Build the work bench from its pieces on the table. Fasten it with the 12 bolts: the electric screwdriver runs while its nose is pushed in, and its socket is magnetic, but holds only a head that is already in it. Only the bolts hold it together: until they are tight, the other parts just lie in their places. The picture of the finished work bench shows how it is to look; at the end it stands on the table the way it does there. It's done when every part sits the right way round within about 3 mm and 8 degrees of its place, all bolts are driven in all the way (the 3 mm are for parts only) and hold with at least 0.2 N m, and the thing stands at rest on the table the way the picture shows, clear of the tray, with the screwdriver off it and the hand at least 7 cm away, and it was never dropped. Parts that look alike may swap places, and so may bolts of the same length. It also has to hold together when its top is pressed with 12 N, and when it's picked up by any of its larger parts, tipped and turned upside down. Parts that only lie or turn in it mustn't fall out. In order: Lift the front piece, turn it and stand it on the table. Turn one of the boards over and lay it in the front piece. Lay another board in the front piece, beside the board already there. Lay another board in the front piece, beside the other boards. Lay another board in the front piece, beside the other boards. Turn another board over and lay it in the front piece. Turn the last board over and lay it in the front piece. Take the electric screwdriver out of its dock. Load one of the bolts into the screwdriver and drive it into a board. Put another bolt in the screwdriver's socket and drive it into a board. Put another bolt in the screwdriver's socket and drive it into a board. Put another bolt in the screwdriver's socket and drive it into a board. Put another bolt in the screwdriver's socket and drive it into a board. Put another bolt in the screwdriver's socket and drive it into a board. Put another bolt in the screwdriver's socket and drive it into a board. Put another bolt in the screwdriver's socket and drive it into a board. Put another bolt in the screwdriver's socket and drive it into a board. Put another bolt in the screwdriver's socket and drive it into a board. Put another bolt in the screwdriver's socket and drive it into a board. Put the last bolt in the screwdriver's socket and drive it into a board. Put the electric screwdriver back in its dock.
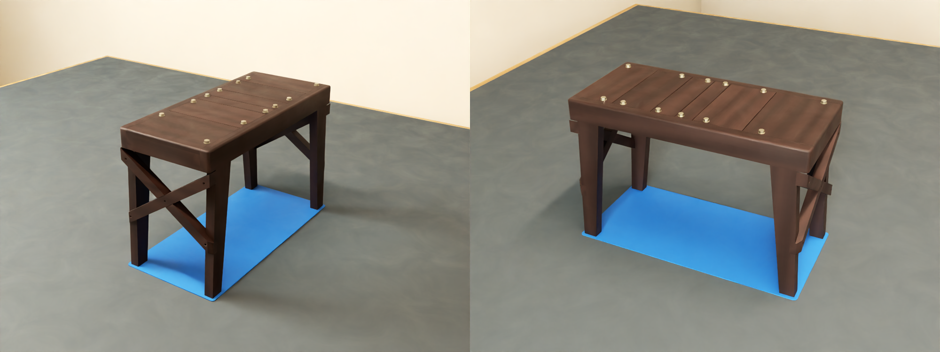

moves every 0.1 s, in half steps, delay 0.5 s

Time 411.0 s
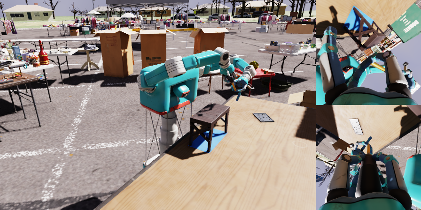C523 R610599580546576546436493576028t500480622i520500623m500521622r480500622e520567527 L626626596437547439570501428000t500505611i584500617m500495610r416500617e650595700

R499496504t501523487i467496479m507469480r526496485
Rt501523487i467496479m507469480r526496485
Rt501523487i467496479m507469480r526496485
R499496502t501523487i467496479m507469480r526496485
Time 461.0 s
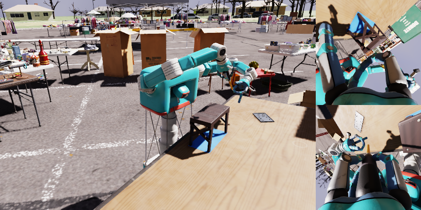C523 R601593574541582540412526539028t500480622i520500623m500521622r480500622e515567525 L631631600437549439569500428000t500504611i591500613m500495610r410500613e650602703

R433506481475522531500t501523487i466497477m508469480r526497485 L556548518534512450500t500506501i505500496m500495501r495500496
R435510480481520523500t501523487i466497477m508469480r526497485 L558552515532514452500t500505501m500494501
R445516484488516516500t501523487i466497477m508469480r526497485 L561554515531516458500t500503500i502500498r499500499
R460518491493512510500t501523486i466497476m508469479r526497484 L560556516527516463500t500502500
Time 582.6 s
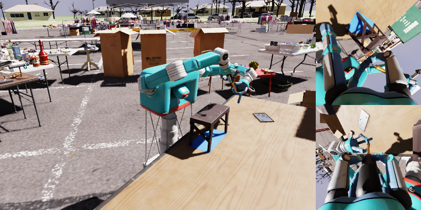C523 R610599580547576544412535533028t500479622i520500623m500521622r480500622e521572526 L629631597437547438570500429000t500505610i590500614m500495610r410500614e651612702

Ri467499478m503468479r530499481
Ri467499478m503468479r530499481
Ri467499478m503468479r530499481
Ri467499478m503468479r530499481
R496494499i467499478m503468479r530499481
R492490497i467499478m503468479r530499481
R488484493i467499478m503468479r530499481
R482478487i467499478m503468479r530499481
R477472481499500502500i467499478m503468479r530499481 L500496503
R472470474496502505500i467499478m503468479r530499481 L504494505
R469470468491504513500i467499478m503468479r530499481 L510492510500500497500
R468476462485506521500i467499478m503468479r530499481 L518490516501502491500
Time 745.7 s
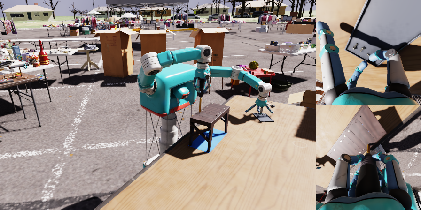C523 R557605542500600501419500558028t500479622i521500623m500521622r480500622e489561519 L688683629503598518481519404010t500512611i594500610m500488611r408500612e654616683

R498510499t501523487i467498478m504468479r530498481
Rt501523487i467498478m504468479r530498481
Rt501523487i467498478m504468480r530498481
Rt501523487i467498478m504468480r530498481
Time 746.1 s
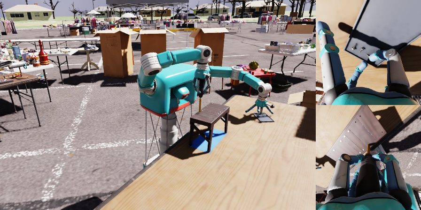C523 R557605542500600501419500558028t500479622i521500623m500521622r480500622e489561519 L688683629503598518481519404010t500512611i594500610m500488611r408500612e654616683

Rt501523487i467498478m504468480r530498481 L500496500
R497510500t501523487i467498478m504468480r530498481
Rt501523487i467498478m504468480r530498481
Rt501523487i467498478m504468480r530498481
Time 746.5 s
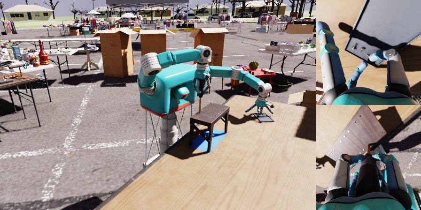C523 R557605542500600501419500558028t500479622i520500623m500521622r480500622e489561519 L688683629503598518481519404010t500512611i594500610m500488611r408500612e654616683

Rt501523487i467498478m504468480r530498481
Rt501523487i467498478m504468480r530498481 L500498500
R500508500t501523487i467498478m504468480r530498481 L500500500
Rt501523487i467498478m504468480r530498481 L500504500
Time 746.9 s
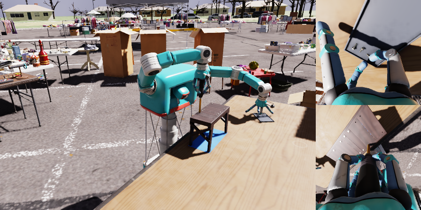C523 R557606542500600500419500558028t500479622i520500623m500521622r480500622e489562519 L688683629503598518481519404010t500512611i594500610m500488611r408500612e654616683

Rt501523487i467498478m504468480r530498481 L500510500
Rt501523487i467498478m504469480r530498481 L499512502
Rt501523487i467498478m504469480r530498481 L499508502
Rt501523487i467498478m504469480r530498481 L500504500t500495500i502500498m500505500
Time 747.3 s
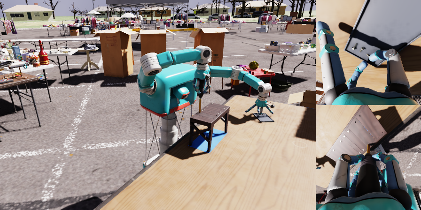C523 R557606542500600501419500558028t500479622i520500623m500521622r480500622e489562519 L688683629503598518481519404010t500512611i594500610m500488611r408500612e654617683

Rt501523487i467498478m504468480r530498481
Rt501523487i467498478m504468480r530498481 L500502503m500505500
Rt501523487i467498478m504469480r530498481 Lt500496501m500506499
Rt501523487i467498478m504469480r530498481 Lt500497501
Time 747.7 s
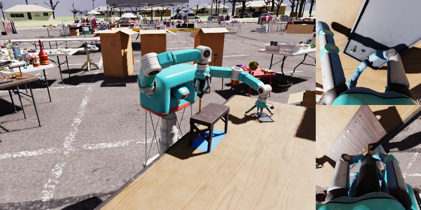C523 R557606542500600501419500558028t500479622i520500623m500521622r480500622e489562519 L688685629503598518481518404010t500512611i594500610m500488611r408500612e654618682

Rt501523487i467498478m504469480r530498481 Lt500499500i502500498m500503498
Rt501523487i467498478m504469480r530498481 Lt500500499i499500500m500505496r499500499
Rt501523487i467498478m504469480r530498481 Li498500502r501500501
Rt501523487i467498478m504469480r530498481 Lt500499499i498500502m500504497r502500501
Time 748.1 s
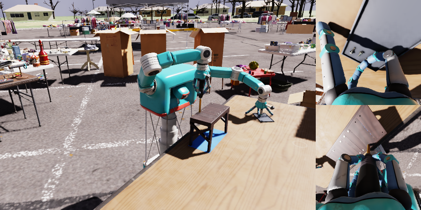C523 R557606542500600501419500558028t500479622i520500623m500521622r480500622e489562519 L688686628503598518481518403000t500506610i594500611m500493611r408500612e654618682

Rt501523487i467498478m504469480r530498481 L499496502i499500501r502500501
Rt501523487i467498478m504469480r530498481 L500492500i499500501m500503498
Rt501523487i467498478m504469480r530498481 L499486494494500501500r505500503
Rt501523487i467498478m504469480r530498481 L499484487486500502500t500498499i499500501r506500504
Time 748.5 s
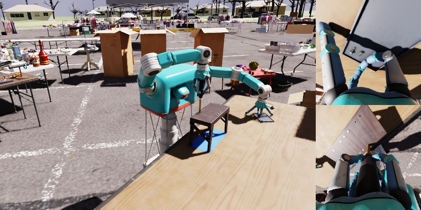C523 R557606542500600501419500558028t500479622i520500623m500521622r480500622e489562519 L688686628503598518481518403000t500505610i592500613m500494611r408500612e654618682

Rt501523487i467498478m504469480r530498481 L501488478479500505500
Rt501523487i467498478m504469480r530498481 L500494476478500504500
Rt501523487i467498478m504469480r530498481 L501500481482500504500
Rt501523487i467498478m504469480r530498481 L500506490489500502500
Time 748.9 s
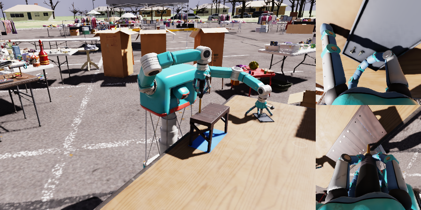C523 R557606542500600501419500558028t500479622i520500623m500521622r480500622e489562519 L688685628503598518481518403000t500506610i590500614m500494611r411500614e654617683

Rt501523487i467498478m504469480r530498481 L498508496494500501500
Rt501523487i467498478m504469480r530498481 L498504499m500502499
Rt501523487i467498478m504469480r530498481 Lt500499500m500501500
Rt501523487i467498478m504469480r530498481 Lt500501500m500499500
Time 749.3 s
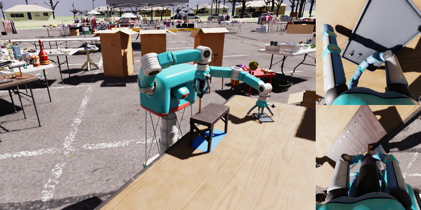C523 R557606542500600501419500558028t500479622i520500623m500521622r480500622e489562519 L688684623501600503481503402000t500506610i589500615m500494611r417500618e654618685

Rt501523487i467498478m504469480r530498481 Lt500503500m500497500
Rt501523487i467498478m504469480r530498481 Lt500505500m500496500
Rt501523487i467498478m504469480r530498481 Lt500504500m500496500
Rt501523487i467498478m504469480r530498481
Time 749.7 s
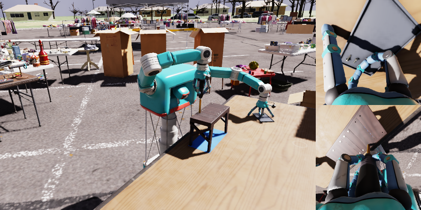C523 R557606542500600501419500558028t500479622i521500623m500521622r480500622e489562519 L688685622500600500481500402000t500505610i589500615m500494611r416500618e654619685

Rt501523487i467498478m504469480r530498481
Rt501523487i467498478m504469480r530498481
Rt501523487i467498478m504469480r530498480
Rt501523487i467498478m504469480r530498480
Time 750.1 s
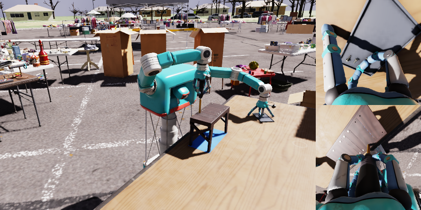C523 R557606542500600501419500558028t500479622i521500623m500521622r480500622e489562519 L688686622499600500481500402004t500509610i589500615m500491611r416500618e654619685

Rt501523487i467498478m504469480r530498481 Lr501500501
Rt501523487i467498478m504469480r530498481
Rt501523487i467498478m504469480r530498481 Lr502500501
Rt501523487i467498478m504469480r530498481 Lr501500500
Rt501523487i467498478m504469480r530498481
Rt501523487i467498478m504469480r530498481 L499502502r502500501
Rt501523487i467498478m504469480r530498480 L499504502
Rt501523487i467498478m504469480r530498480 L499506502
Rt501523487i467498478m504469480r530498481 L500508500t500498501i507500494m500503500r489500492
Rt501523487i467498478m504469480r530498481 Lt500496501m500505500r488500492
Rt501523487i467498478m504469480r530498481
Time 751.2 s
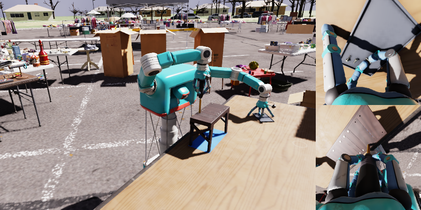C523 R557606542500600501419500558028t500479622i521500623m500521622r480500622e489562519 L688686622499600500481500402007t500510610i589500615m500490611r416500617e654619685

Rt501523487i467498478m504469480r530498481 Lt500496501m500504501
Rt501523487i467498478m504469480r530498481 Lt500501500m500500501
Rt501523487i467498478m504469480r530498481 Lt500498498i501500499m500503497r500500499
Rt501523487i467498478m504469480r530498481 Li499500501m500504497r501500501
Rt501523487i467498478m504469480r530498481 Li498500502r502500502
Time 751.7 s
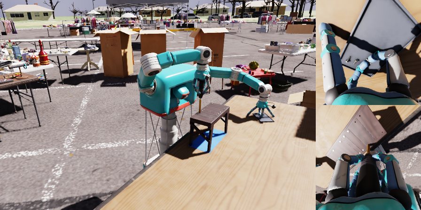C523 R557606542500600501419500558028t500479622i521500623m500521622r480500622e489562519 L688686622499600500481500402001t500507610i593500611m500493610r406500611e654619685

Rt501523487i467498478m504469480r530498480 Lt500498500i498500502r502500501
Rt501523487i467498478m504469480r530498480 Lr502500501
Rt501523487i467498478m504469480r530498481 Li498500501
Rt501523487i467498478m504469480r530498481 L499502502r505500503
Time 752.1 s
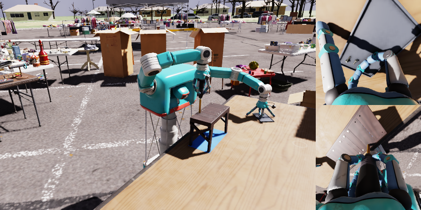C523 R557606542500600501419500558028t500479622i521500623m500521622r480500622e489562519 L688686622500600500481500402000t500506609i594500611m500494609r406500611e654619685

Rt501523487i467498478m504469480r530498481 L499498502r504500503
Rt501523487i467498479m504469481r530498481 L500494503i496500503
Rt501523487i467498479m504469481r530498481 L499488502t500498499i496500503
Rt501523487i467498479m504469481r530498481 L499482502t500497498i496500503r503500502
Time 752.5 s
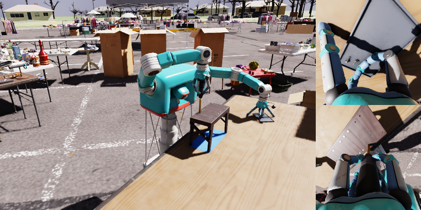C523 R557606542500600501419500558028t500479622i521500623m500521622r480500622e489562519 L688686622500600500481500402000t500506609i592500612m500494609r409500612e654619685

Rt501523487i467498478m504469480r530498481 L499478502i496500502m500505497r503500502
Rt501523487i467498478m504469480r530498481 L499480502t500496497i496500502m500506496r504500502
Rt501523487i467498479m504469481r530498481 L500484500t500495497i496500503r504500503
Rt501523487i467498479m504469481r530498481 L500490500t500495496i496500502m500508494r505500503
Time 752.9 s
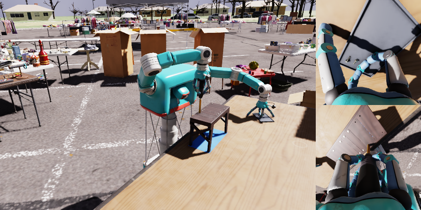C523 R557606542500600501419500558028t500479622i521500623m500521622r480500622e489562519 L688686622500600500481500402000t500506610i590500614m500495610r411500614e654619685

Rt501523487i467498479m504469481r530498481 Lt500494496i495500503r505500503
Rt501523487i467498479m504469481r530498481 Lt500494495m500509493
Rt501523487i467498479m504469481r530497481 Li495500502r504500502
Rt501523487i467498479m504469481r530497481 Li496500502r504500502
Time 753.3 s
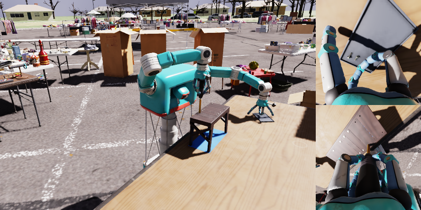C523 R557606542500600501419500558028t500479622i521500623m500521622r480500622e489562519 L688682622500600500481500402000t500506610i584500617m500495610r415500617e654617686

Rt501523487i467498479m504469481r530497481 Lt500495496m500508494r504500502
Rt501523487i467498479m504469481r530497481 Lt500496497i498500501m500506496
Rt501523487i467498479m504469481r530497481 Lt500497497m500505496
Rt501523487i467498479m504469481r530497481 Lt500497498m500505497
Rt501523487i467498479m504469481r530497481 Li501500500m500504497r499500499
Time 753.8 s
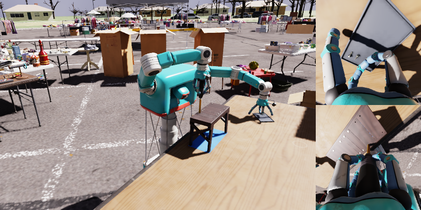C523 R557606542500600501419500558028t500479622i521500623m500521622r480500622e489562519 L688682622500600500481500402000t500506610i577500621m500495610r422500621e654617686

Rt501523487i467498479m504469481r530497481 Lt500498498i503500499m500504498r497500499
Rt501523487i467498479m504469481r530497481 Li504500498m500503498r496500498
Rt501523487i467498479m504469481r530497481 L500494500i504500498r496500498
Rt501523487i467497479m504469481r530497481 L500490500i504500498r496500498
Rt501523487i467497479m504469481r530497481 L497486500
Rt501523487i467497479m504469481r530497481 L490476497500496500500i503500498r497500498
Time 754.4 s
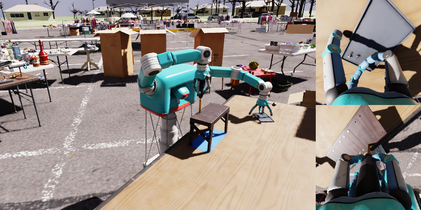C523 R557606542500600501419500558028t500479622i521500623m500521622r480500622e489562519 L688682622500600500481500402000t500506611i577500621m500495610r423500621e654617686

Rt501523487i467497479m504469481r530497481 L483466493500492500500
Rt501523487i467497479m504469481r530497481 L471456489499488502500
R497502500t501523487i467497479m504469481r530497481 L459448485498482503500r499500499
R499496502t501523487i467497479m504469481r530497481 L448444480496476505500t500498499e501472506
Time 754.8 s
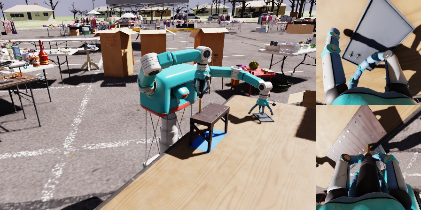C523 R557606542500600501419500558028t500479622i521500623m500521622r480500622e489562519 L688681622500600500481500402000t500506610i582500619m500495610r418500619e654617686

R499492502t501523487i467497479m504469481r530497481e499492504 L439442475495474506500i501500500
R499488502i467497478m504469480r530497480 L433442473493472510500r499500500
R499484502t501524486i467497478m504469480r530497480 L433442473491470513500
R500476503t501524486i466497477m504469480r530497481 L432444475490470517500
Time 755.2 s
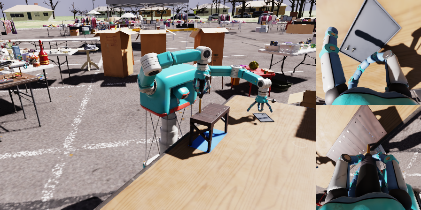C523 R557606542500600501419500558028t500479622i521500623m500521622r480500622e489562519 L682672620499600499490499400000t500506610i583500618m500495610r417500618e654613687

R504470505501500498500t501524486i466497477m504469480r530497480 L433442476489470522500t500498498
R513470512505500494500i466497477m504469480r530497480 L433444476486470527500i501500499
R525470520508500489500t501523487i466497478m504469480r530497481 L433444476483472530500
R539468531513500485500t501523487i466497478m504469480r530497481 L433444476481472533500i500500499
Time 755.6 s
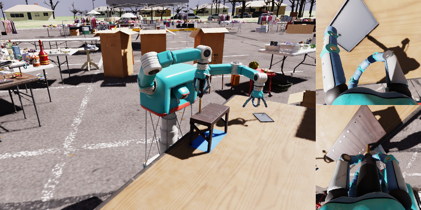C523 R557605541500600501419499558028t500479622i521500623m500521622r480500622e489560519 L668661614493600493512494401000t500506611i585500617m500495610r415500617e654607688

R554466542520500480500t501524486i466497477m504469480r530497480 L435444477479472539500
R565466547523500475500t501524486i466498477m504469480r530497481 L435446477478474544500
R571464552527500473500t501524486i466498477m504469480r530497481 L438446477478476548500
R574464554528502471500t501523487i466498477m504469480r530497481 L439448478476480550500
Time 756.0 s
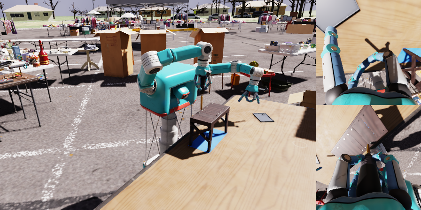C523 R561599544504600504419501558028t500479622i521500623m500521622r480500622e490559520 L653649607478595480535488407000t500506610i585500617m500495610r416500617e654605690

R576464555527502470500t501523487i466498477m504469480r530497481 L442452478476482550500
R576468555526500472500t501524486i466498477m504469480r530497481 L451460482479484546500
R573474553524500473500t501524486i466497477m504469480r530497481e537510507 L461468489483488540500i500500501
R566484548521500478500t501524486i466497477m504469480r530497481 L473478493488494526500
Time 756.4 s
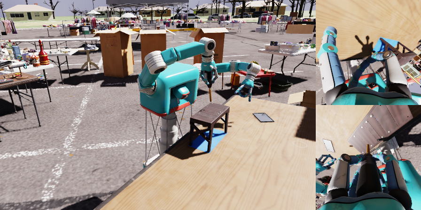C523 R575593554521596521419504559028t500479622i521500623m500521622r480500622e497560522 L639637601456580458556488418000t500506610i584500617m500495610r416500618e653606695

R557496544516500482500t501523487i466498477m504469480r530497481 L481484496491496516500
R546512539511500488500t501523487i466498477m504469480r530497481 L490490497496498509500
R539520535505500494500t501524486i466497477m504469480r530497481
R529524528t501524486i466497477m504469480r530497481
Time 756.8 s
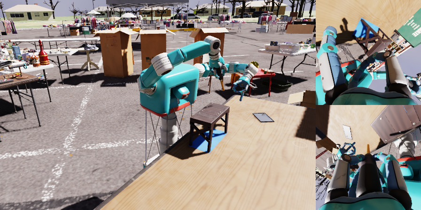C523 R592587566539583539421509561028t500479622i521500623m500521622r480500622e505563523 L628628597439554442568498427000t500506610i585500617m500495610r416500618e652610699

R520522524501500498500t501524486i466497477m504469480r530497481 Li500500499
R513514517t501524486i466497477m504469480r530497481
R507508510t501524486i466498477m504469480r530497481
Rt501524486i466498477m504469480r530497481 Li501500500
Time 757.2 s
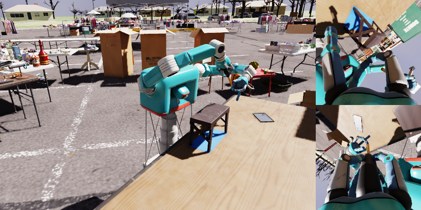C523 R603589575546576546422510561028t500479622i521500623m500521622r480500622e513566525 L626626596436547439570501428000t500506610i585500617m500495610r416500618e652612700

Rt501524486i466498477m504469480r530497481
Rt501524486i466498477m504469480r530497481
Rt501523486i466498477m504469480r530497481
Rt501523486i466498477m504469480r530497481
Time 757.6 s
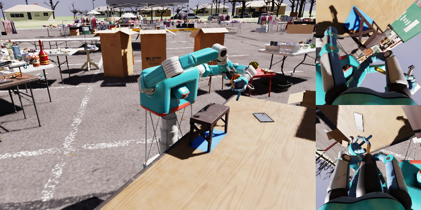C523 R607594579547575546422510561028t500479622i521500623m500521622r480500622e517567526 L626626596436547439570500428000t500506610i584500617m500495610r416500618e652612700

Rt501524486i466498477m504469480r530497481
Rt501524486i466498477m504469480r530497481
Rt501523487i466498477m504469480r530497481
Rt501523487i466498477m504469480r530497481
Rt501523486i466498477m504469480r530497481
Rt501524486i466498477m504469480r530497481
Rt501524486i466498477m504469480r530497481
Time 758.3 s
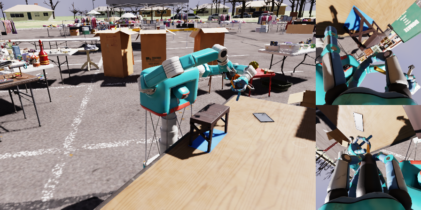C523 R607594579547575546422510561028t500480622i521500623m500521622r480500622e517567526 L626626596436547439570500428000t500506610i585500617m500495610r416500618e652612700

Rt501523487i466498477m504469480r530497481
R499498502t501523487i466498477m504469480r530497481
R503504502498498499500t501523487i466498477m504469480r530497481
R506510502497498498500t501524486i466498477m504469480r530497481
R509512501497498498500t501524486i466498477m504469480r530497481
R508512503498496499500t501523486i466498477m504469480r530497481
R505508504498498499500t501523487i466498477m504469480r530497481
R502502504t501523487i466498477m504469480r530497481
R499500504t501524486i466498477m504469480r530497481
R499498504t501524486i466498477m504469480r530497481
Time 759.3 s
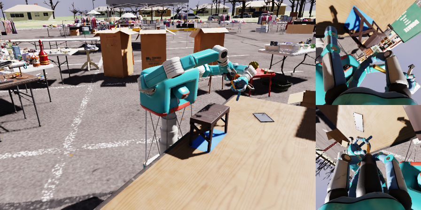C523 R608596579547576546421512561028t500480622i521500623m500521622r480500622e518569526 L626626596436547439570500428000t500506610i585500617m500495610r416500618e652612700

R500500503t501523487i466498477m504469480r530497482
Rt501523487i466498477m504469480r530497481
Rt501523486i466498477m504469480r530497481
R498494503t501524486i466498477m504469480r530497481
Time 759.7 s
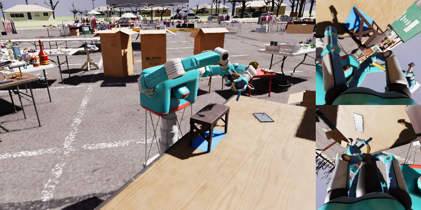C523 R609598579547576546421513559028t500479622i521500623m500521622r480500622e519569527 L626626596436547439570500428000t500506610i585500617m500495610r416500618e652612700

R499494504t501524486i466498477m504469480r530497481
Rt501524486i466498477m504469480r530497481
R500492503t501523487i466498477m504469480r530497481
Rt501523487i466498477m504469480r530497481
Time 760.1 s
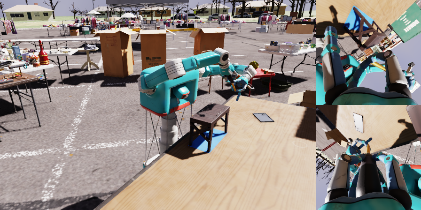C523 R610599580547576546421513559028t500479622i521500623m500521622r480500622e519570527 L626626596436547439570500428000t500506610i585500617m500495610r416500618e652612700

R499494504t501524486i466498477m504469480r530497481
Rt501524486i466498477m504469480r530497481
Rt501523486i466498477m504469480r530497481 Lt500498499
R499496502t501523487i466498477m504469480r530497481
R497498500t501523487i466498477m504469480r530497481
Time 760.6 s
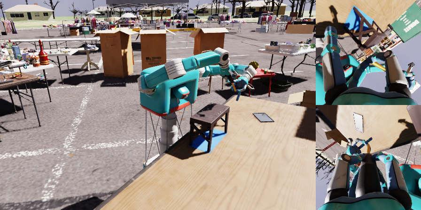C523 R610599580546576546421513559028t500479622i521500623m500521622r480500622e520570527 L626626596436547439570500428000t500506610i585500617m500495610r416500618e652612700

Rt501524486i466498477m504469480r530497481
Rt501524486i466498477m504469480r530497481
Rt501523487i466498477m504469480r530497481
Rt501523487i466498477m504469480r530497481
Rt501523487i466498477m504469480r530497481
